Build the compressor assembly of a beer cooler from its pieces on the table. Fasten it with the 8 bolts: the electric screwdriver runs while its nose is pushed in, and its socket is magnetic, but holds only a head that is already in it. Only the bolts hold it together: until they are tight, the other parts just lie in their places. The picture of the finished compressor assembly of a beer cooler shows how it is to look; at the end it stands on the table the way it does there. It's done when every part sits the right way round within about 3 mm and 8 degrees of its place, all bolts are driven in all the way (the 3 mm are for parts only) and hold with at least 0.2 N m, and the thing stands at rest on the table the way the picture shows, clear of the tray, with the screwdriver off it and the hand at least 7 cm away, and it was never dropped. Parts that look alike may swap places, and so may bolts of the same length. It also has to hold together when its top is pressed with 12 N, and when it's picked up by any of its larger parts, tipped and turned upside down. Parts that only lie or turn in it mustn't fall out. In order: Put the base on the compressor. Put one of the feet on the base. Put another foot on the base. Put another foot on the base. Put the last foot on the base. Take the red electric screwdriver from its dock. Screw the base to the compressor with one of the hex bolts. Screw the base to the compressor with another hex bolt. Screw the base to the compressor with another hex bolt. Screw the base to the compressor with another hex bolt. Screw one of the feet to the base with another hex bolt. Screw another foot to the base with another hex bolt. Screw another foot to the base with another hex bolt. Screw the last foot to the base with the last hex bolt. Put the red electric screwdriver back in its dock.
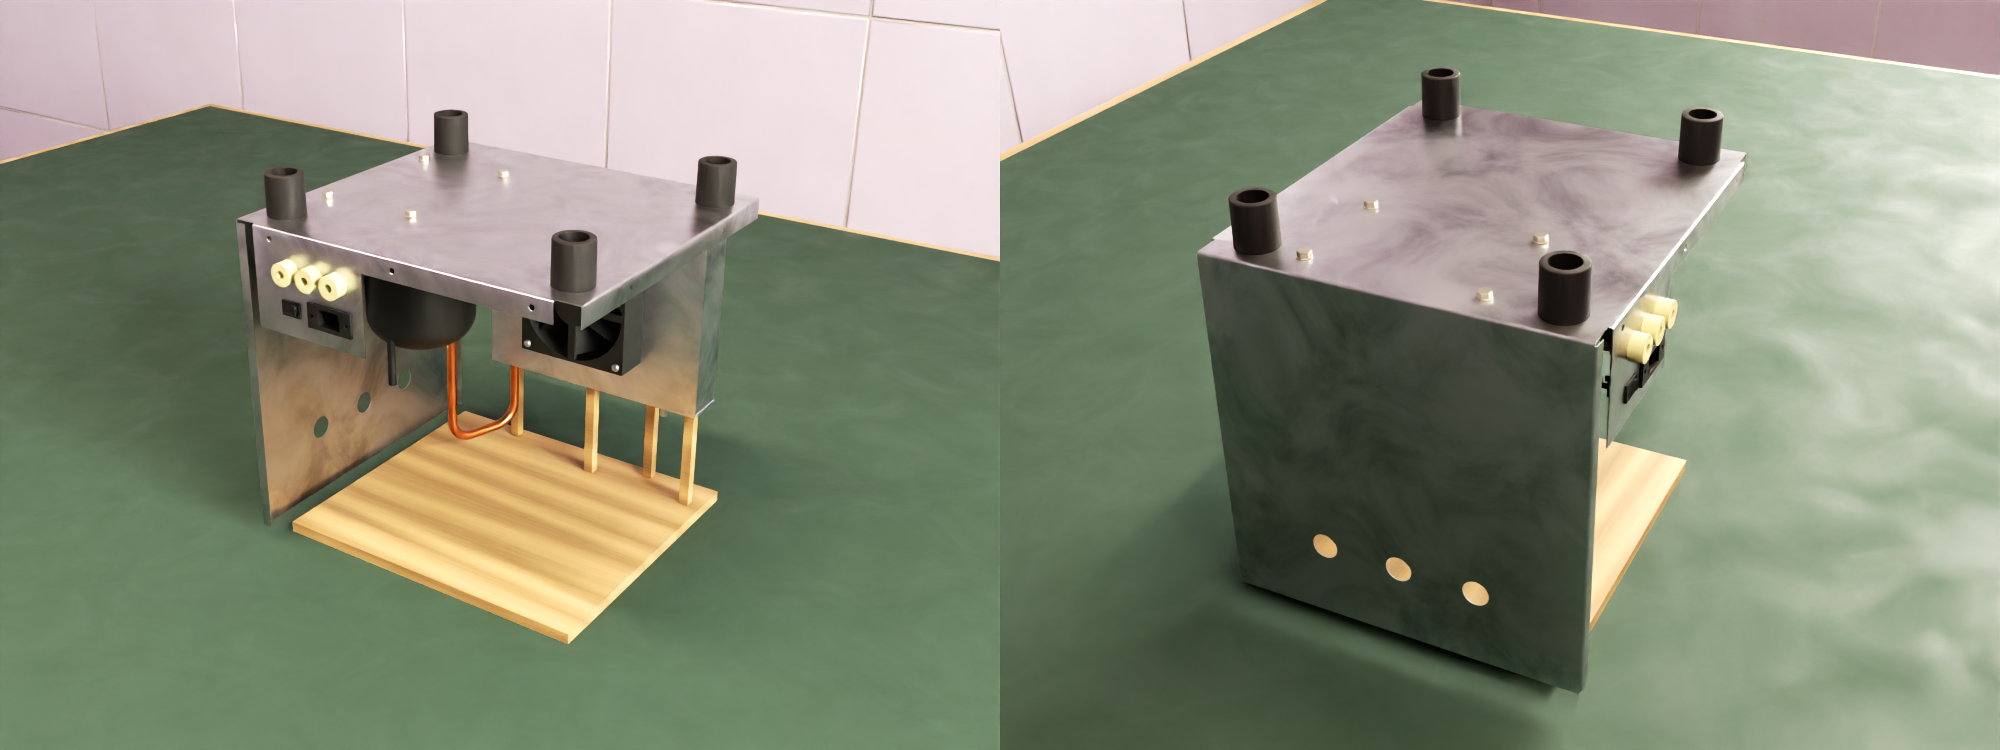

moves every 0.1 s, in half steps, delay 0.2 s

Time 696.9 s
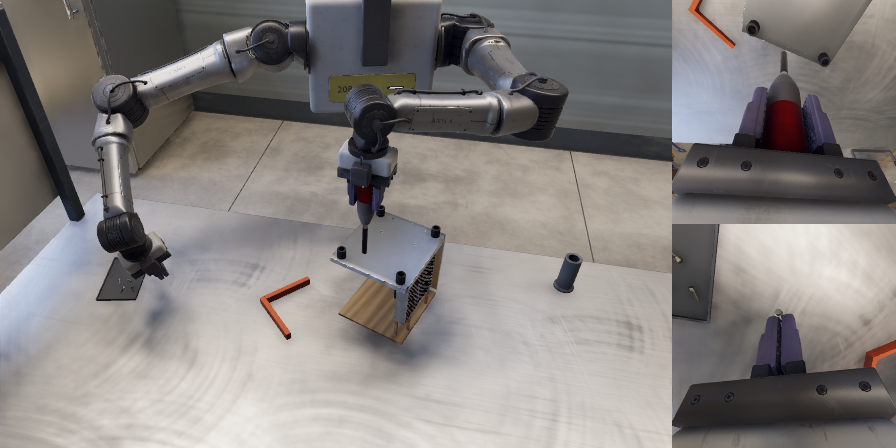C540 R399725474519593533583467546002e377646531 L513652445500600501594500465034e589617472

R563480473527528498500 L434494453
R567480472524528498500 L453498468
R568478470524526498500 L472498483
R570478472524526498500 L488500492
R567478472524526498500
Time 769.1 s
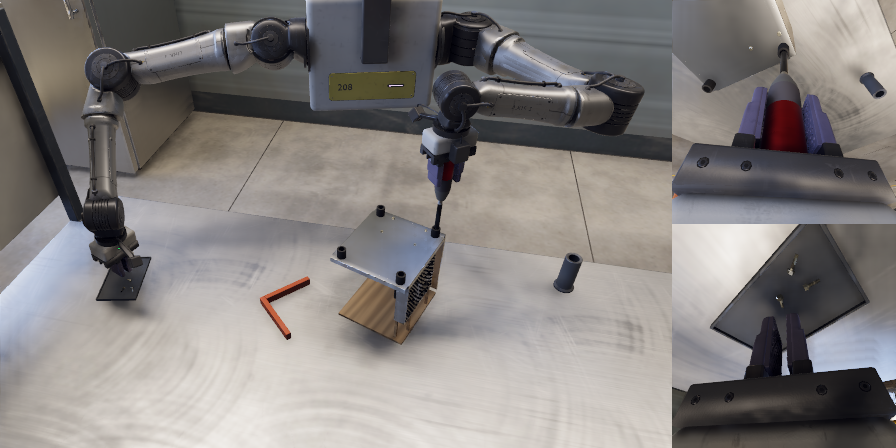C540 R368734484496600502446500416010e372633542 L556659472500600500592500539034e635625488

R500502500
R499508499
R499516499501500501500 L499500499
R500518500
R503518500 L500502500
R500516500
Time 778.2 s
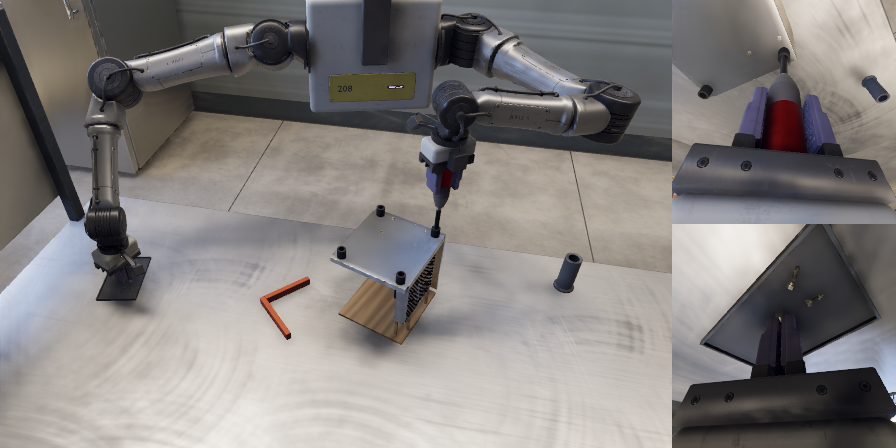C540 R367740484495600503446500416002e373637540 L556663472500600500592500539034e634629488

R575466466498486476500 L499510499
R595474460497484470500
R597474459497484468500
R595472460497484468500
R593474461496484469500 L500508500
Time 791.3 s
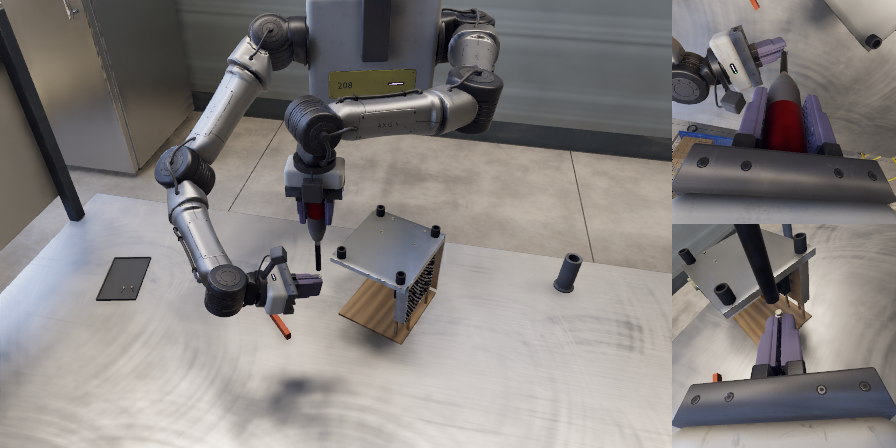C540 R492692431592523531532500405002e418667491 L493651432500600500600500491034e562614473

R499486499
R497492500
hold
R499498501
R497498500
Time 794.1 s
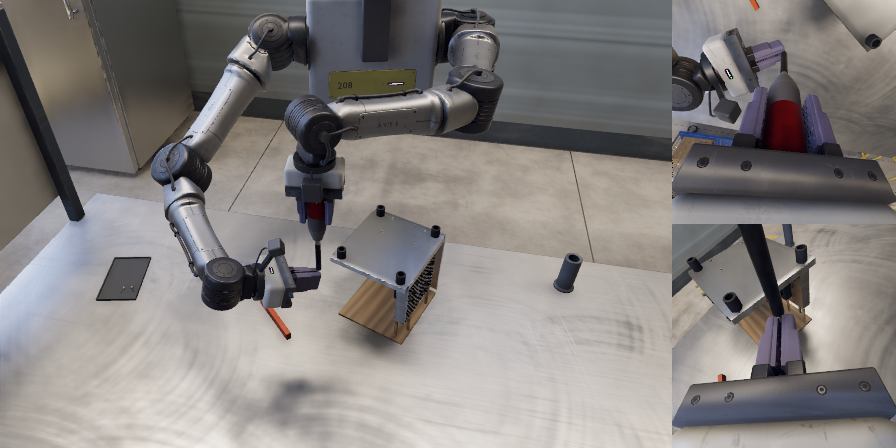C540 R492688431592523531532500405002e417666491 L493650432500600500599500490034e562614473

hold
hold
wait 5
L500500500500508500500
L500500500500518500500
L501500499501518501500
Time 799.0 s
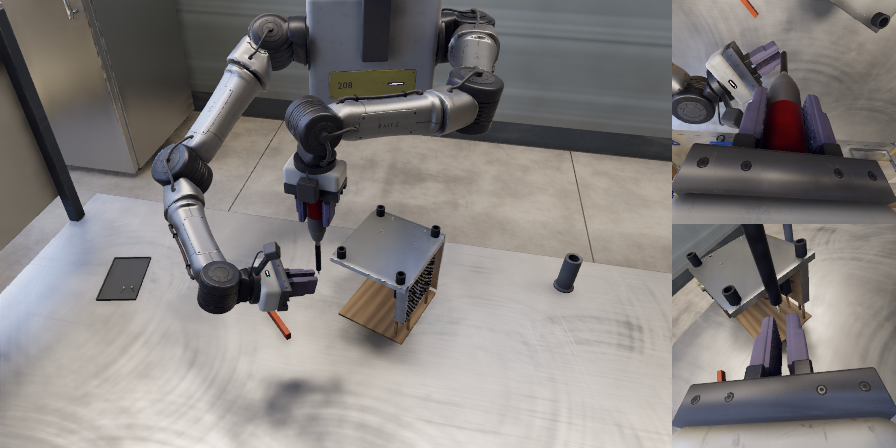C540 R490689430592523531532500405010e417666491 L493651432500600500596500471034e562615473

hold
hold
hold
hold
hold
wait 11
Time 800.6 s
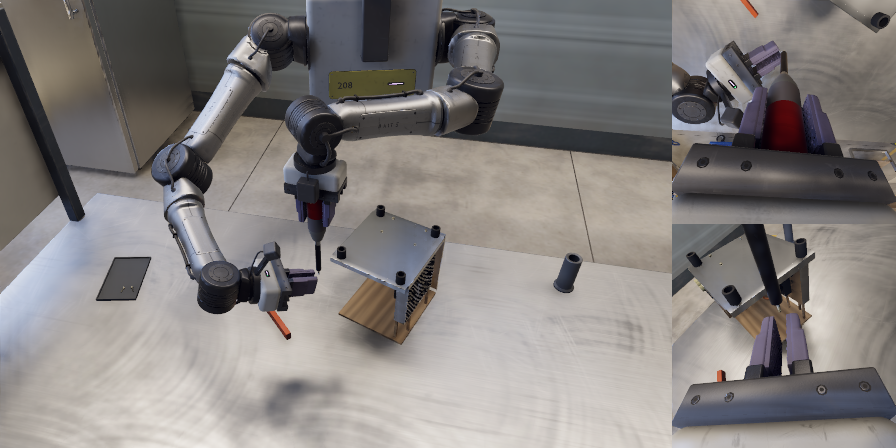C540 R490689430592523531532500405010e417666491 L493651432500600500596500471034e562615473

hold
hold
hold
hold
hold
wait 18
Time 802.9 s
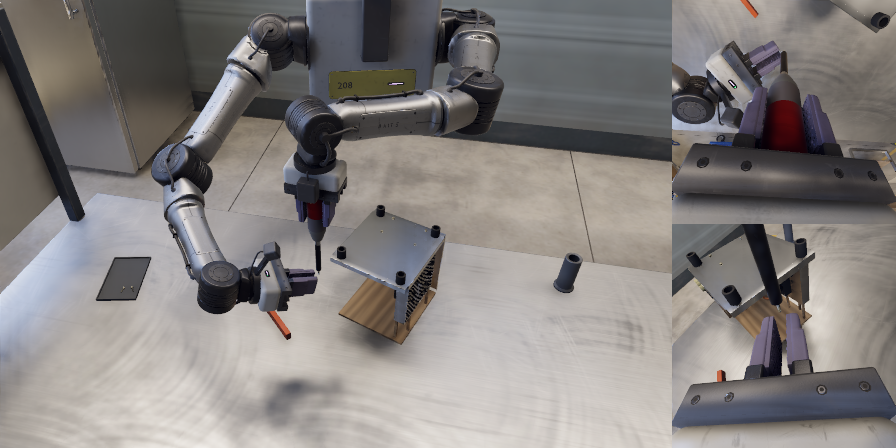C540 R490689430592523531532500405010e417666491 L493651432500600500596500471034e562615473

hold
hold
hold
hold
hold
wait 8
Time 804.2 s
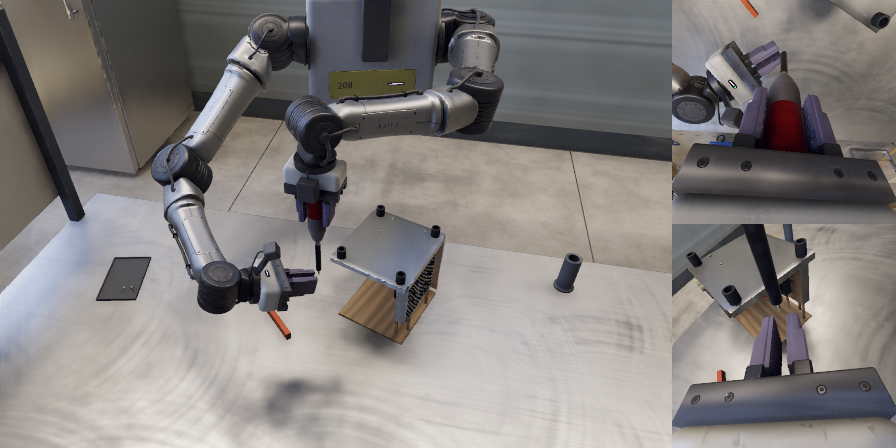C540 R490689430592523531532500405010e417666491 L493651432500600500596500471034e562615473

hold
hold
hold
hold
hold
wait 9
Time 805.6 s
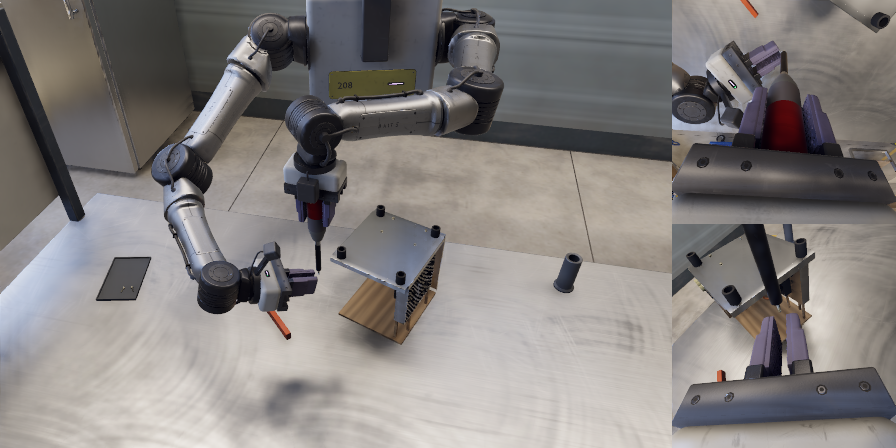C540 R490689430592523531532500405010e417666491 L493651432500600500596500471034e562615473

hold
hold
hold
hold
hold
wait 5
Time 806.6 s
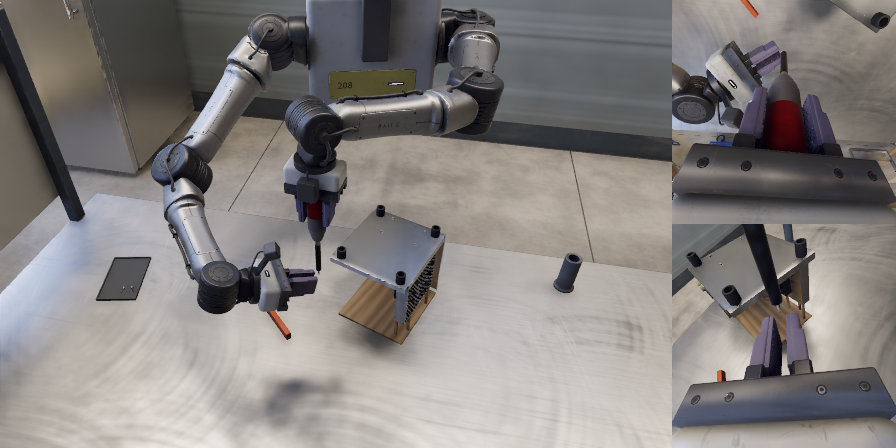C540 R490689430592523531532500405010e417666491 L493651432500600500596500471034e562615473

hold
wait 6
R496502499 L502496504
R480514501497498503500 L511490518
R461524504493496507500 L523484535
R441528514487494518500 L533488552
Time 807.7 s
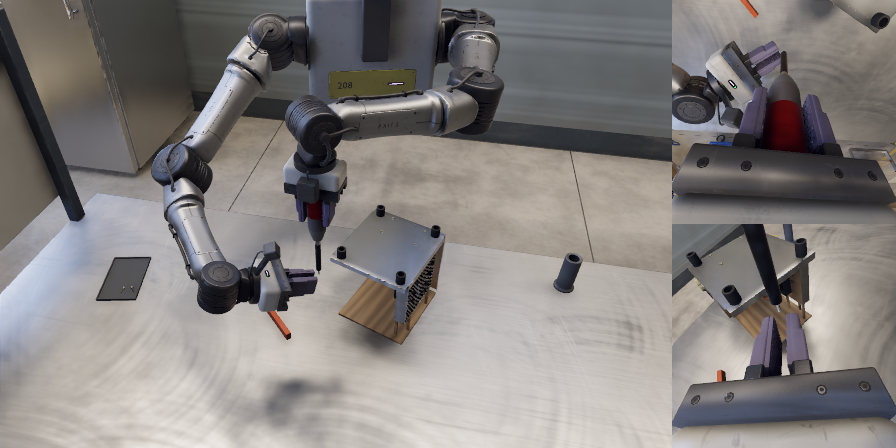C540 R489689430592523531532500405010e417666491 L493651432500600500596500471034e563615473

R429528524481492523500 L538496565
R419528531478490526500 L540500572e569504496
R416528532478488526500e443470529 L538500574
R416528529478488526500 L538498571e557502501
R415534530478488526500e446480535 L540502572
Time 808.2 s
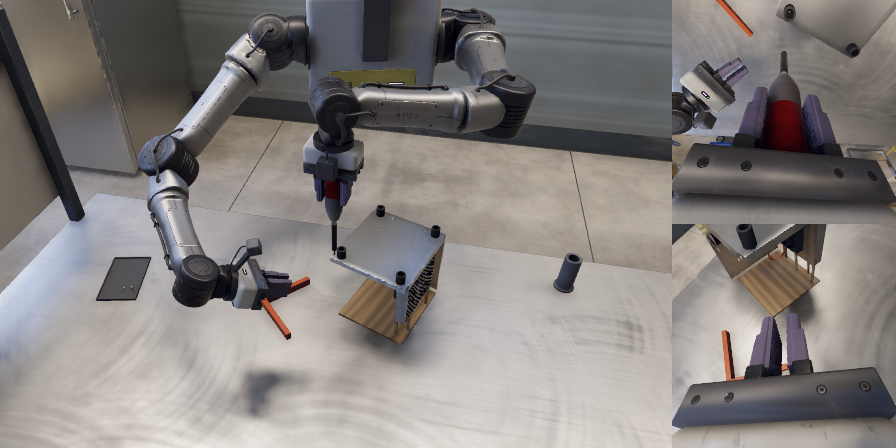C540 R476696434586539532537495407010e408662496 L501649444500600499596500471034e578616471

R413528532477488525500 L538494574e550498505
R413534532478490526500e449484540 L538504574e547498505
R415524530478490526500 L538496576e547470508
R415526527477488528505 L540498575e548468509
R416530529477488528500 L542502572
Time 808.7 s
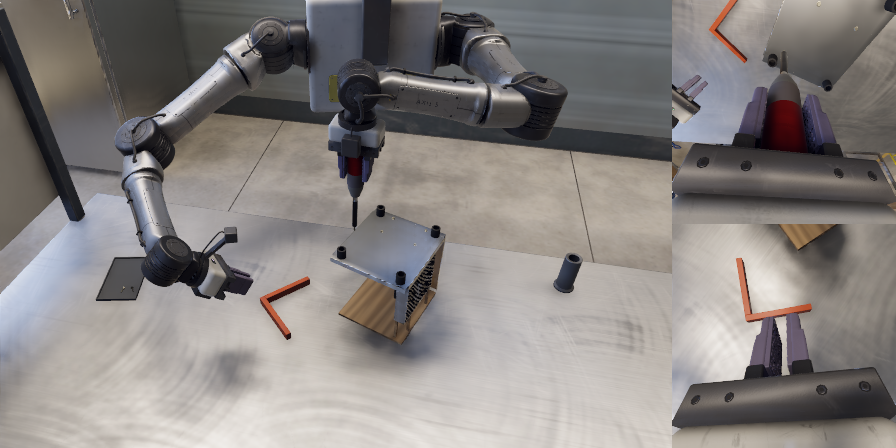C540 R452704444569567529550487414010e394656506 L512649465500600500596500471034e592617472

R416524529478490526500 L542500572
R413526529478490526497 L541500571
R413526529478490526497 L538502565
R415526530478488526500 L527512547
R415528530480488528507 L514522526
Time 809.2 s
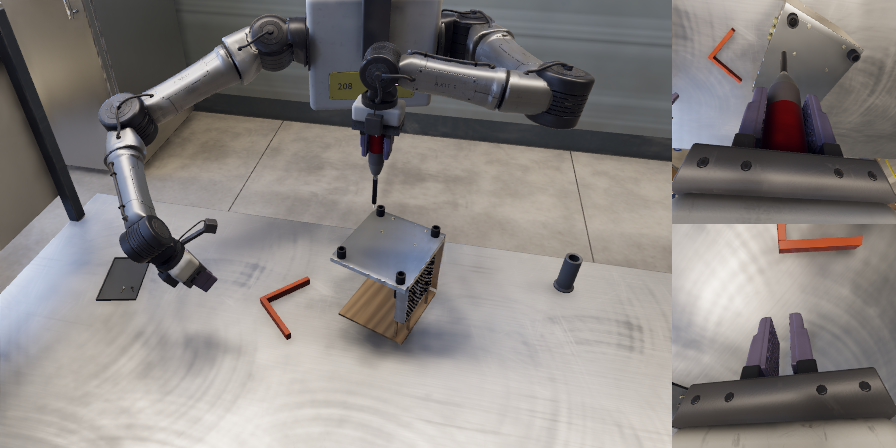C540 R431710451549585521560484422015e384648518 L522649482500600500596500471034e603613474

R412526528478490526500 L503526511
R410526526478490526500 L500524503
R413524526478490526500 L500520500
R416524526477490528500 L500518500
R413522526477490528500 L500516500
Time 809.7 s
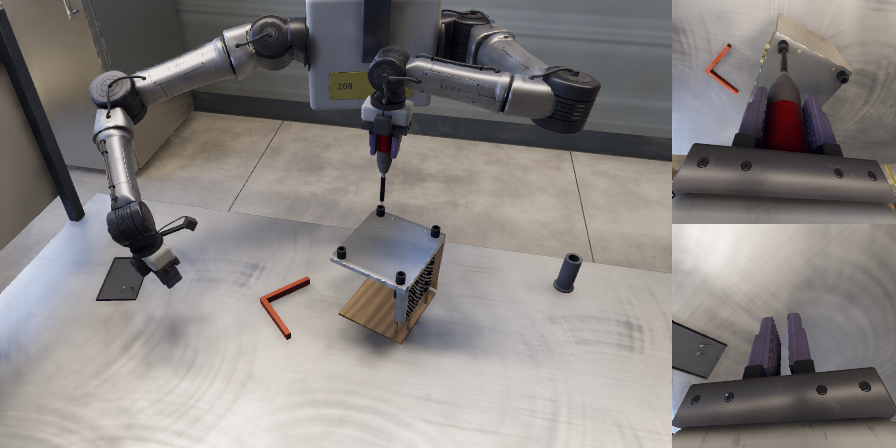C540 R406718460523597505573486433012e376641530 L527655491500600500596500471034e606616475

R413524526478490526500 L500512500
R415522525478488526500 L500506500
R417522522478488526500
R419522523478490526500
R426524521478492523500
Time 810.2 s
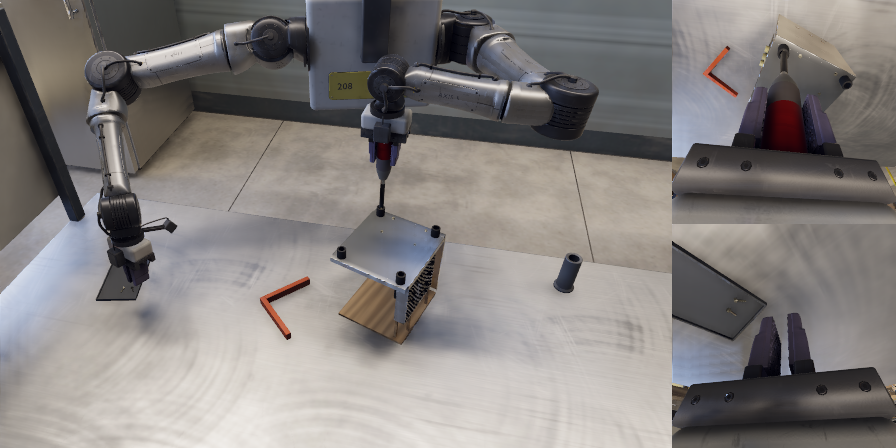C540 R384724467499599486582493443012e372633540 L527659491500600500596500471034e606619475

R450530516486494515500
R476532508493498507500
R494522503
hold
hold
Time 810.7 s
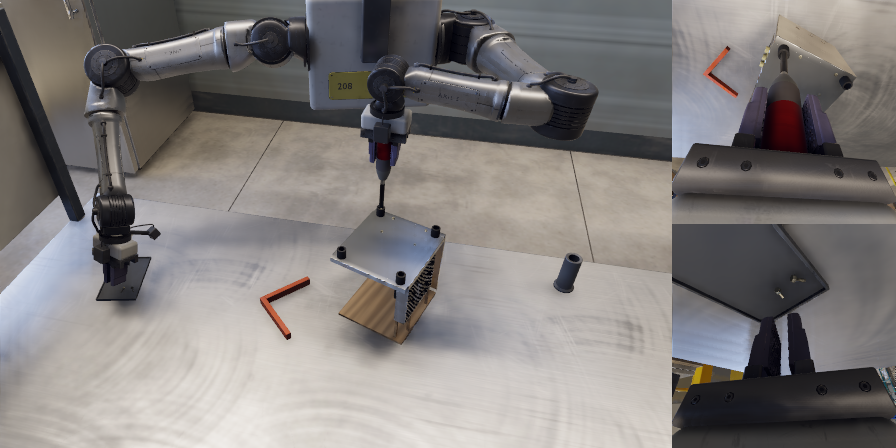C540 R368731472484594471586499449012e372632544 L527659491500600500596500471034e606619475

hold
hold
hold
hold
hold
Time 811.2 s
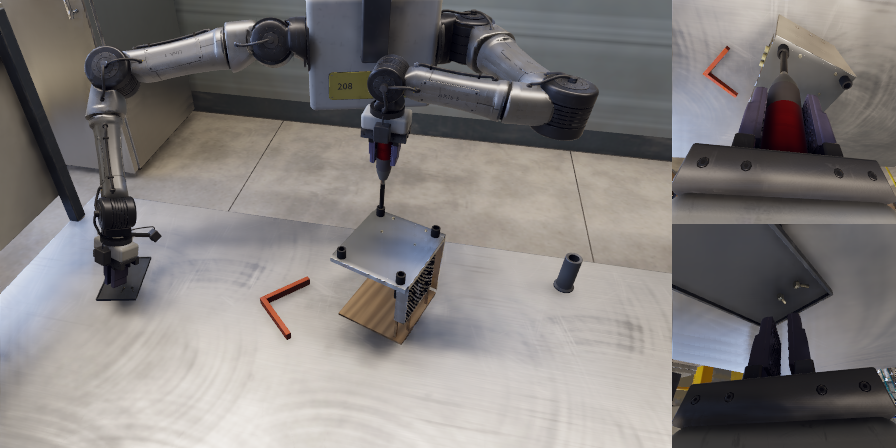C540 R368732472483594471586499448012e372632544 L527659491500600500596500471034e606619475

hold
hold
hold
hold
hold
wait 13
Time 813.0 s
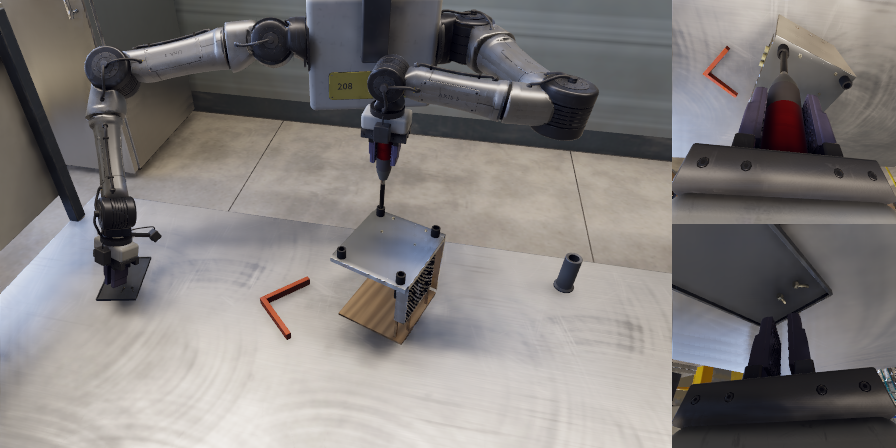C540 R368732472483594471586499448012e372632544 L527659491500600500596500471034e606619475

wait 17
R500506497 L499498499
R501514499
R501520499501500501500 L499500499
R500520500 L500502500
R499518499 L500504500
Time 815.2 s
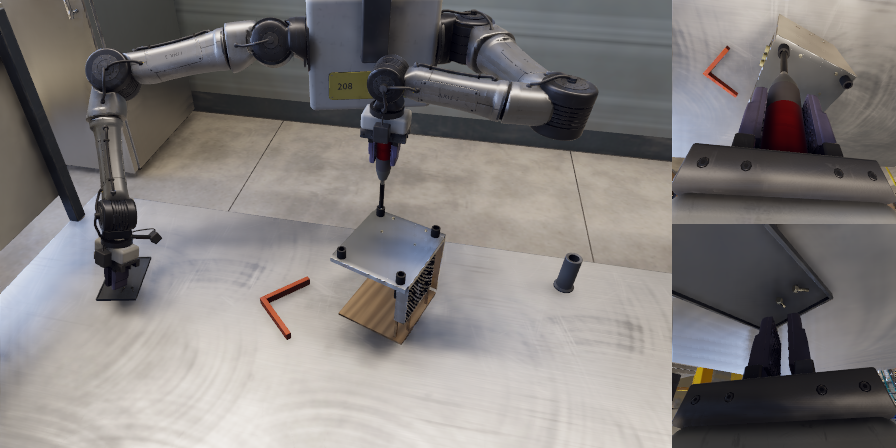C540 R368734472483594471586500448012e372633543 L527659491500600500596500471034e606619475

R499516499 L500504500
R500512500
R500510500 L500502500
R500506500 L499502499
R501506501 L499502499
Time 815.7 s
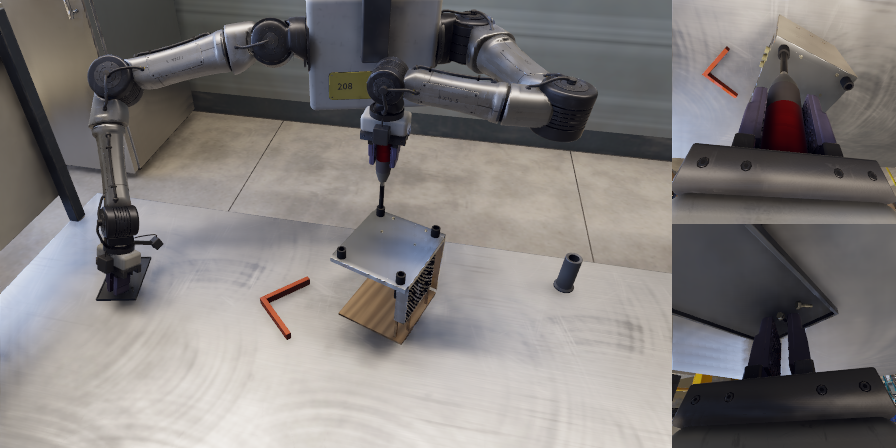C540 R368738472483594472586500448012e373637542 L527660491500600500596500471034e606620475

hold
L500500500
hold
hold
hold
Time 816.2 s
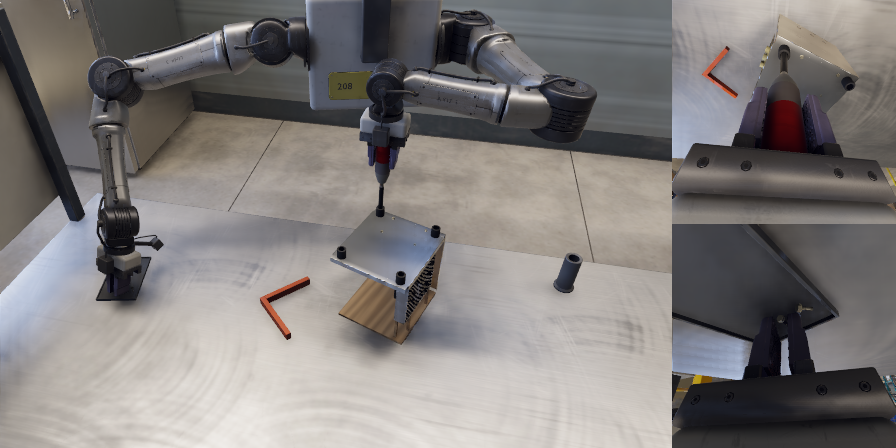C540 R368739471483594472586500448012e373637541 L527661491500600500596500471034e606620475

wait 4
L501500501
L503502503
L501504501
L501506501
L501504501
L503504503
hold
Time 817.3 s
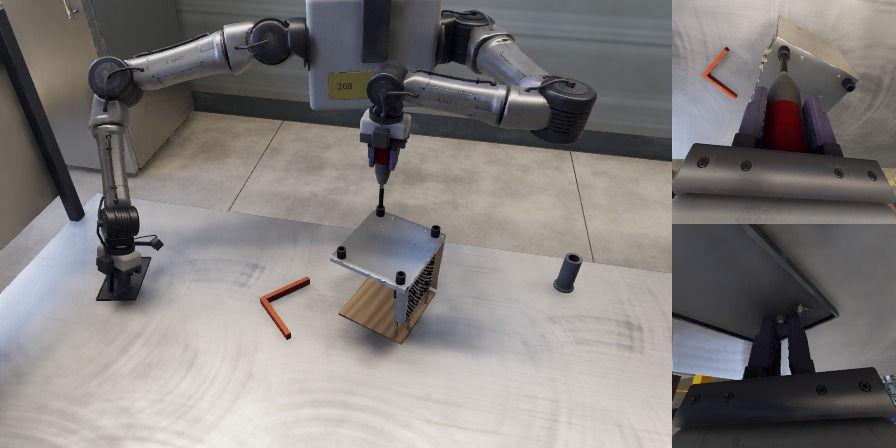C540 R368739471483594472586500448012e373637541 L527662491500600500596500471034e606621475

L497504503
L497504500
L497504497
L500504494
L503504494
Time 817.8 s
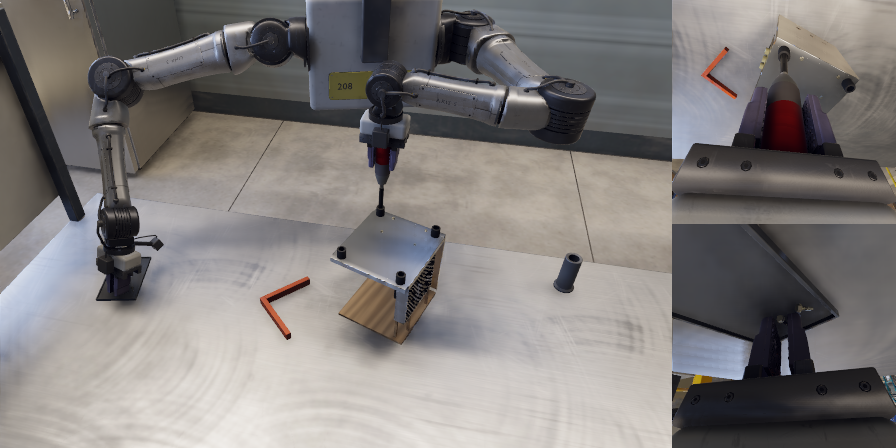C540 R368739471483594472586500448012e373637541 L527662491500600500596500471034e606621475

L506502497
L508502500
L507504504
L505504507
L499504507
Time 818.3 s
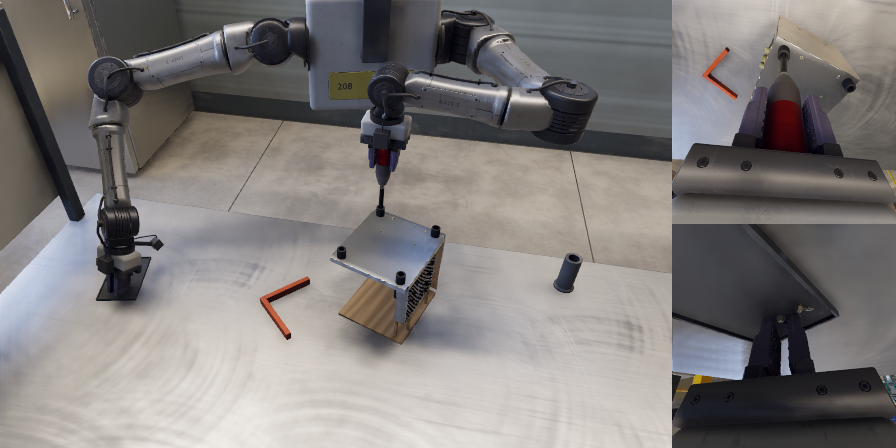C540 R368739471483594472586500448012e373637541 L527662490499600501596501471034e607621475

L495504506
L493504502
L494502497
L498502496
L503502494
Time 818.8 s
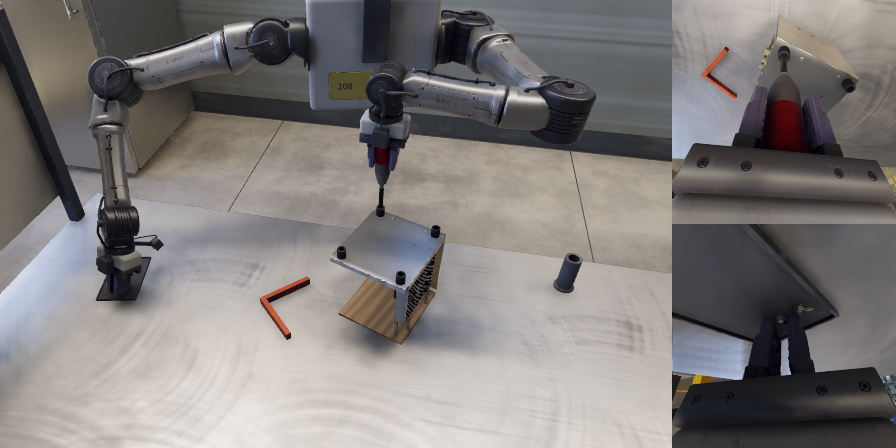C540 R368739471483594472586500448012e373637541 L527662491500600500596499471034e606621474

L506504497
L506504500
L503502503
L500502503
hold
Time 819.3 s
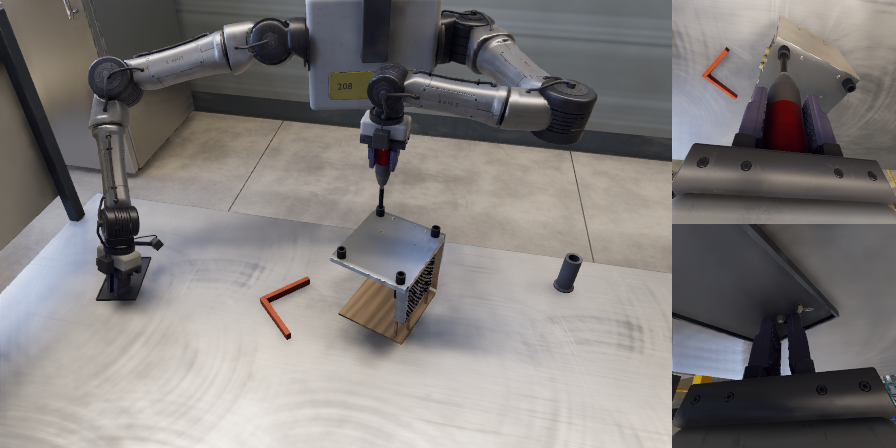C540 R368739471483594472586500448012e373637541 L527662490500600501596501471034e607621475

hold
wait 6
L500506500
L500508500
L501508501
L501508501
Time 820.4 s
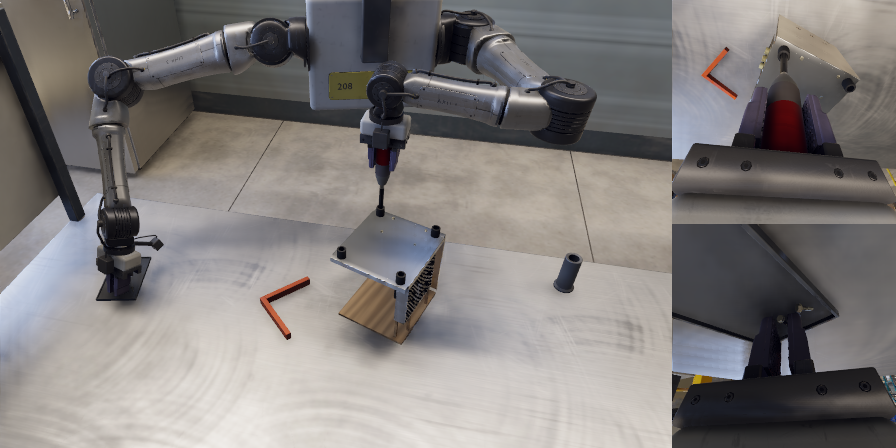C540 R368739471483594472586500448012e373637541 L527662491500600500596500471034e606621475

hold
hold
hold
hold
hold
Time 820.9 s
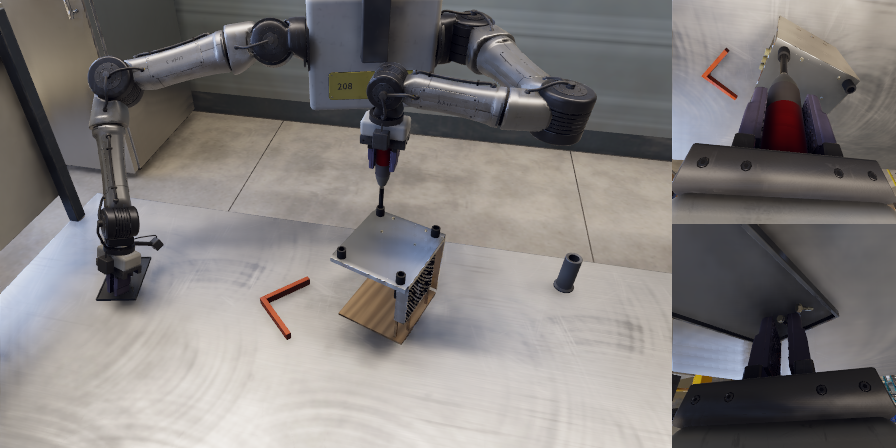C540 R368739471483594472586500448012e373637541 L527662491500600501596500471034e606622475

L500508500
hold
hold
R501504501500500500488 L500508500
hold
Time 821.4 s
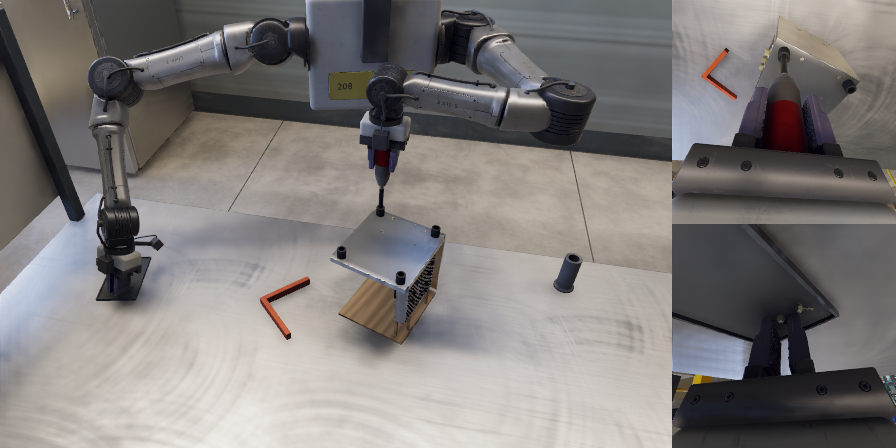C540 R368739471483594472586500448012e373637541 L527663491500600501596500471034e606622475

L500508500
hold
L500508500
hold
L501508501
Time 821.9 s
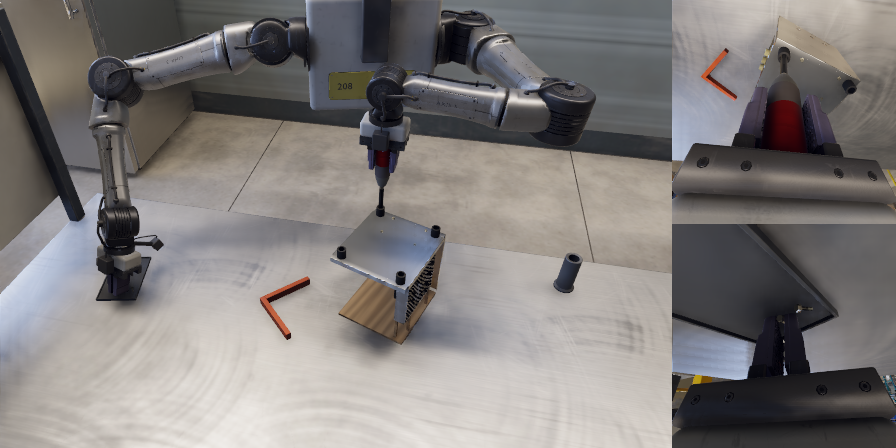C540 R368739471483594472586500448006e373637541 L527663491500600501596500471034e606622475

hold
L500510500
hold
L500508500
hold
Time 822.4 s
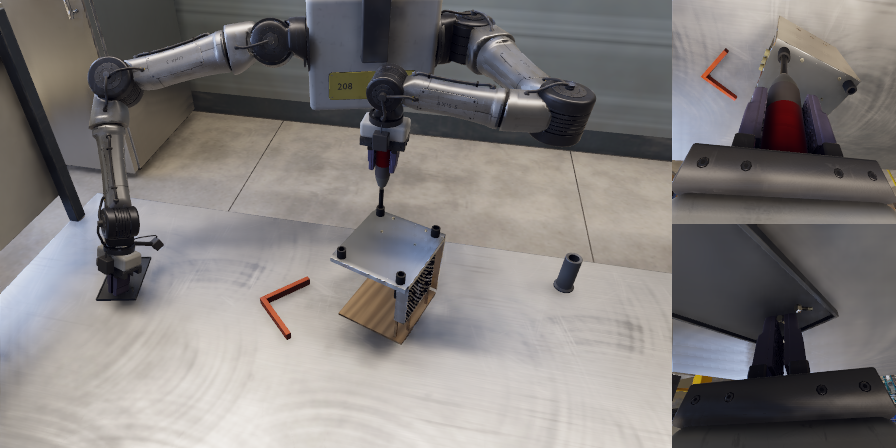C540 R368739471483594472586500448006e373637541 L527663491500600501596500471034e606622475

hold
L500510500
hold
hold
R499500510
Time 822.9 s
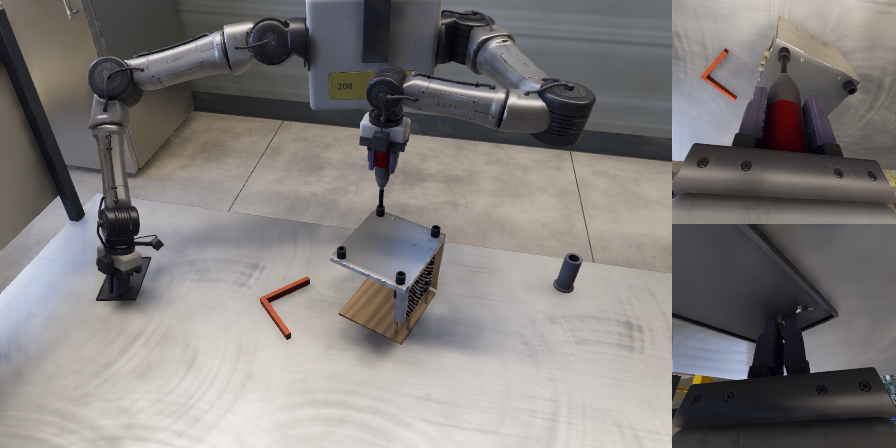C540 R368739471483594472586500448006e373637541 L527663491500600501596500471034e606622475

R498498517
R496498519
R498500514500500500515
R498502509500500500506 L501510499
hold
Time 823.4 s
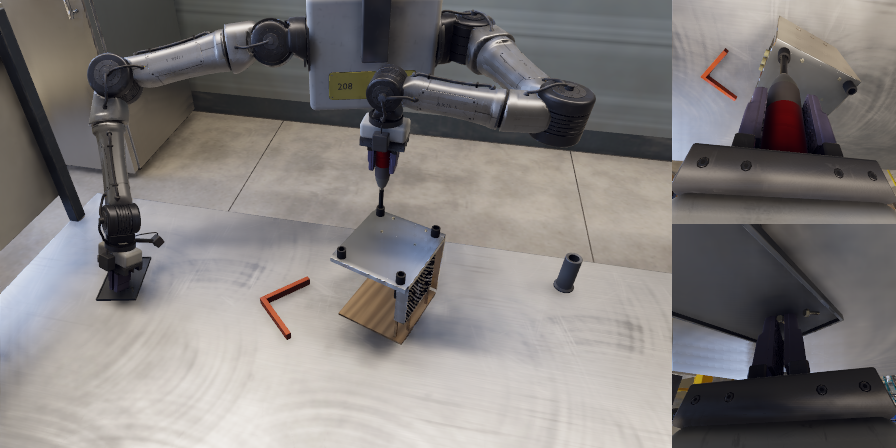C540 R368739474483594472586500448006e372636543 L527664491500600500596500471034e606622475

hold
hold
R501500499506500497500
R497500497511500494500
R496502496517500491500 L500510500
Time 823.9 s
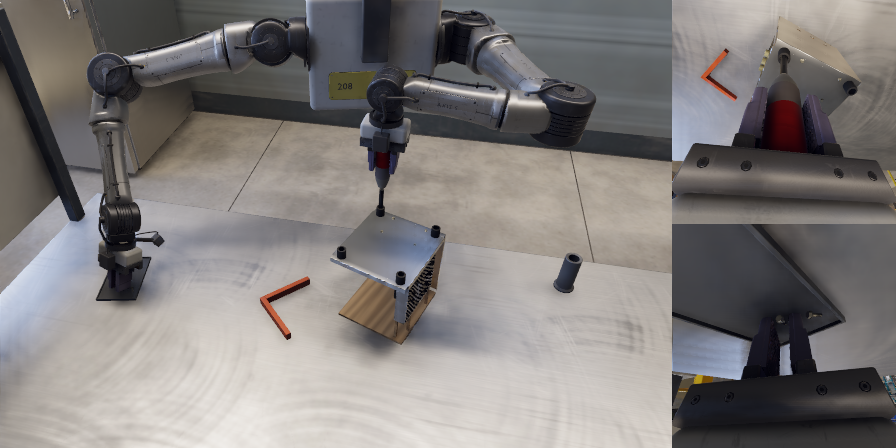C540 R368739475483594472586500448014e372635543 L527664491500600501596500471034e606622475

R497502494521500489500e506508479
R497504494521500486500
R497504494518500489500
R499506499512500492500
R501506499507500495500
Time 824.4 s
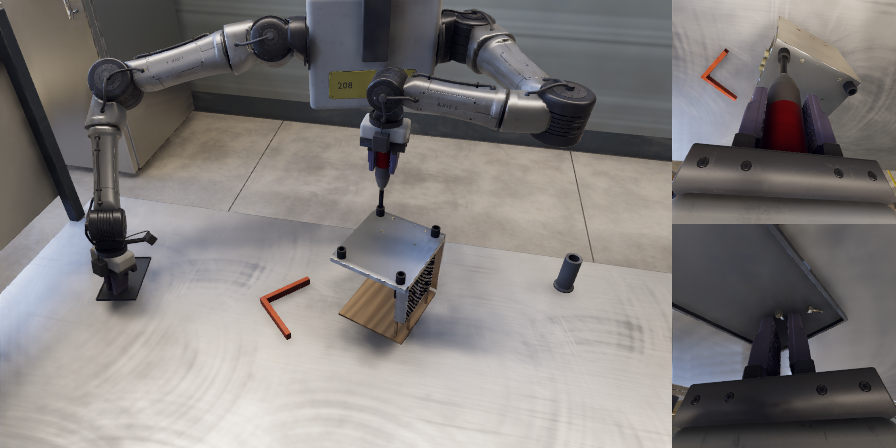C540 R367739474491599486586500448012e373637539 L527664491500600501596500471034e606622475

hold
L500508500
hold
hold
hold
hold
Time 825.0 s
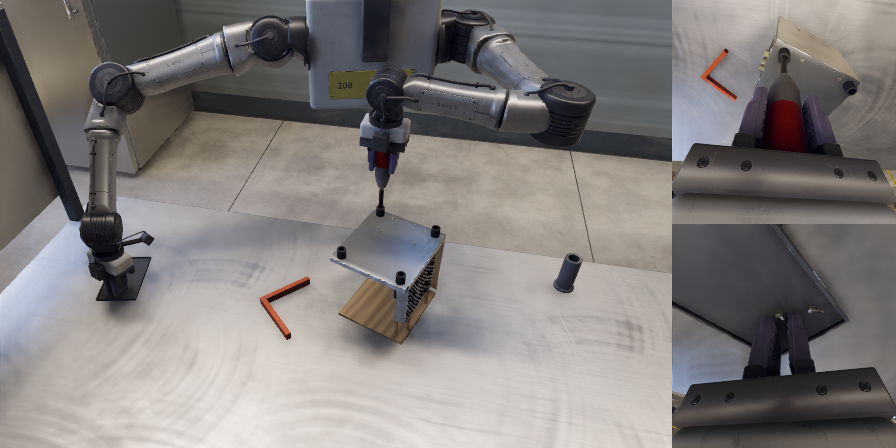C540 R367740473496600492586500448012e374639537 L527664491500600501596500471034e606622475

hold
hold
R500504500499500501488
hold
hold
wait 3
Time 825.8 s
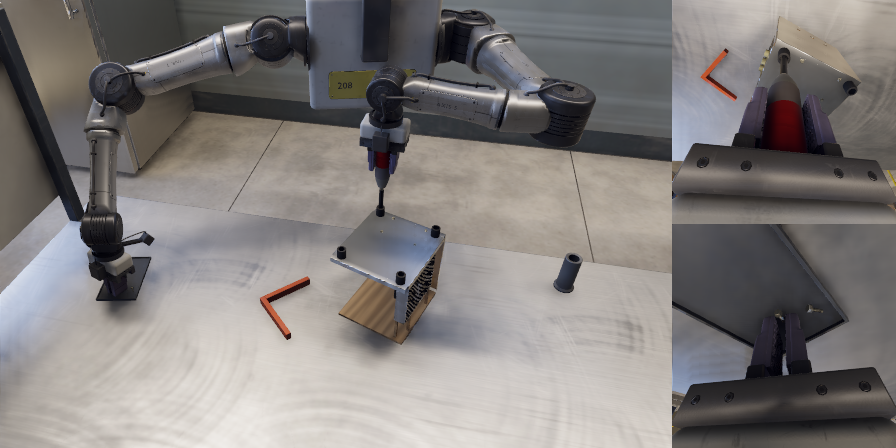C540 R367740473495600492586500448004e374639537 L527664491500600501596500471034e606622475

hold
hold
hold
hold
hold
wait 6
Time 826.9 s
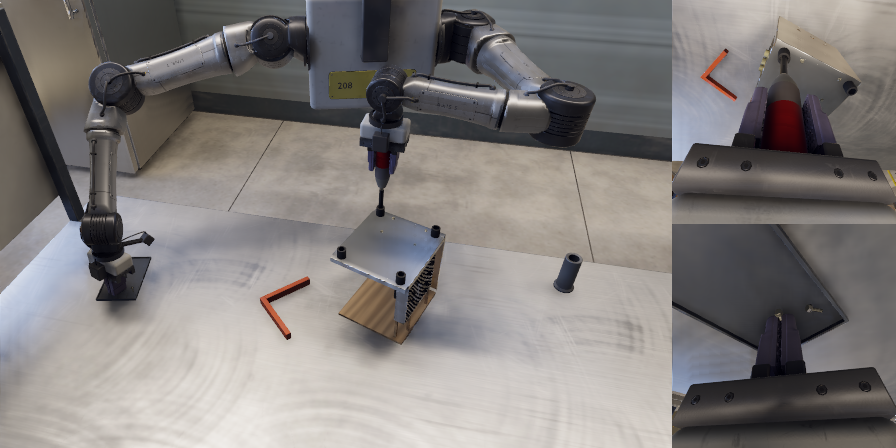C540 R367740473495600492586500448002e374639537 L527664491500600501596500471034e606622475

hold
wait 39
R501500501500500500500
R507482498501500499500 L500498500
R520462494504502496500 L501484499
R550458484512508487500 L498464496
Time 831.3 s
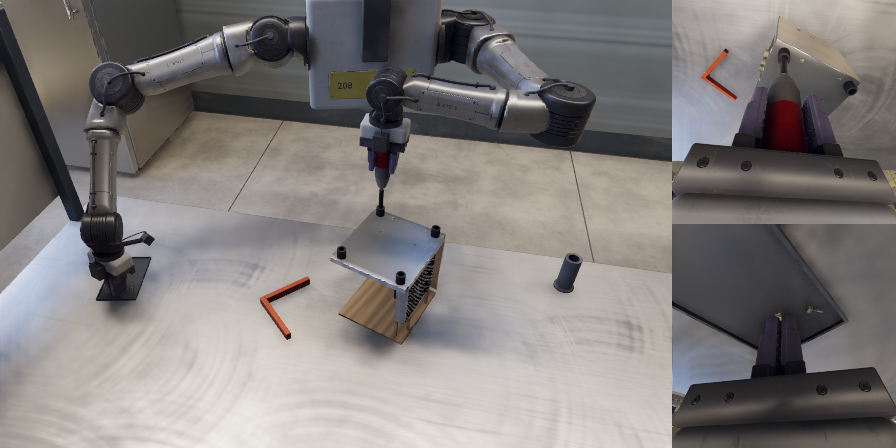C540 R367740473495600492586500448002e374639537 L527664491500600501596500471033e606622475

R584464474518512478500 L495448485
R605468469520514475500 L480454454
R606466468522514474500 L462474426
R602468469522514474500 L450488413
R598468468522514474500 L448490409
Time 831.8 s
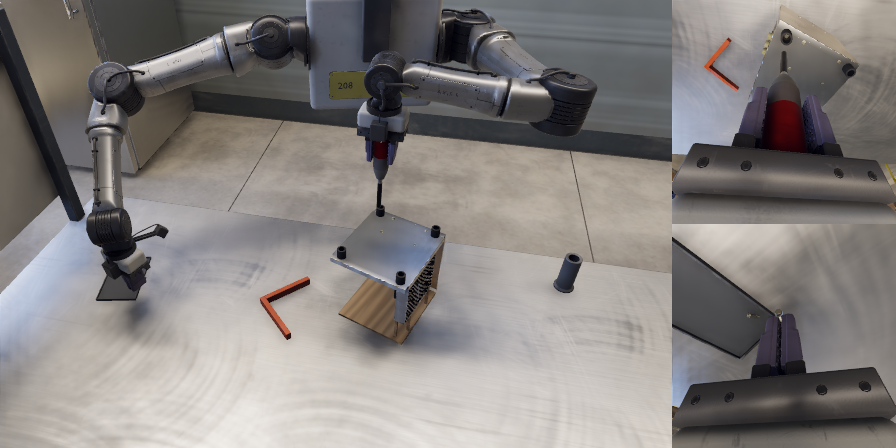C540 R383731468509600503581495442002e375638535 L525655487500600500596500471033e605617474

R599470466522514474500 L451490406
R602470466522514474500 L450492404
R602468466522514474500 L448494406
R603468468522514474500e532524451 L447494404
R601470465522514474500 L448494406
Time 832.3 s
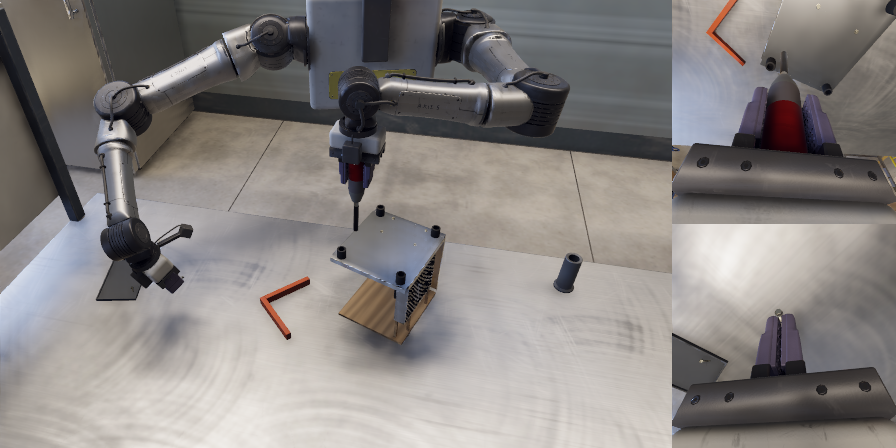C540 R412721459536591520570488429002e380645524 L510652461500600501596500471033e592616472

R601468465522514474500 L448494409
R599468464520514475500 L453496418
R599466464520514475500 L459496429
R603466462520514475500 L471496449
R606464462522514474500e546522453 L483496471
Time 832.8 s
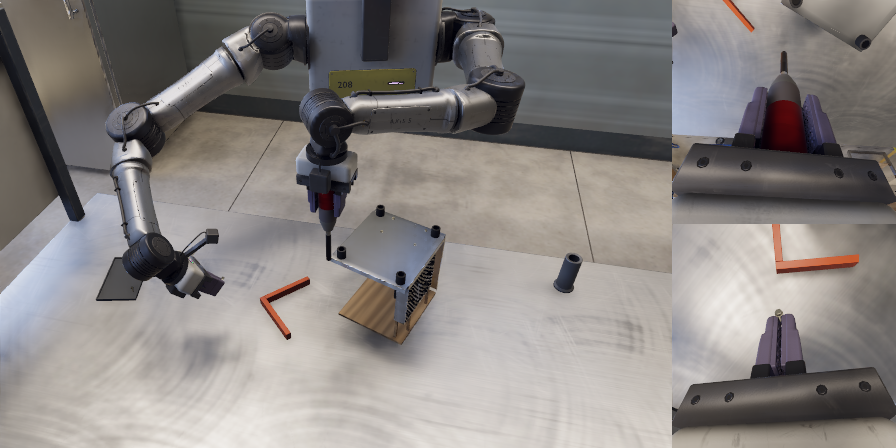C540 R438713449559575531557488419002e389653512 L497651438500600501596500471033e572614472

R605464466522514474500 L492498488
R602466466522514474500
R598466465519514474500
R599466464519514474500
R598466465520514475500 L501498499
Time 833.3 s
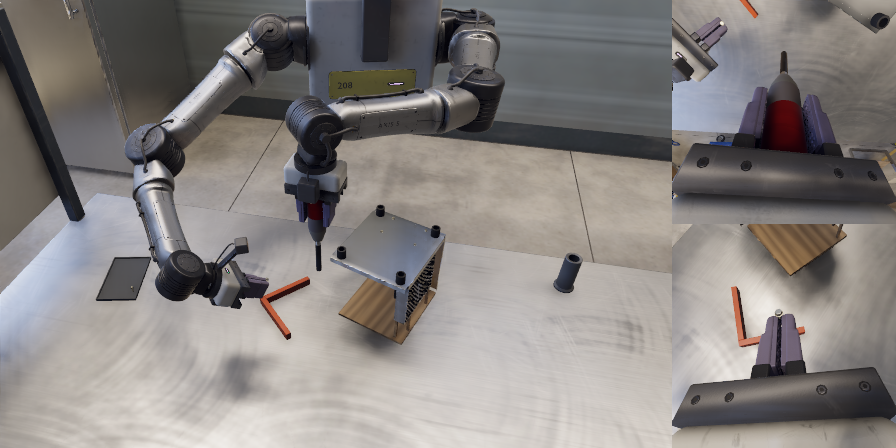C540 R463705440577554534545492411002e402659500 L493651432500600500596500471033e563614473

R592468468519514477500
R573474475515512481500
R549484483512508487500
R522494491
hold
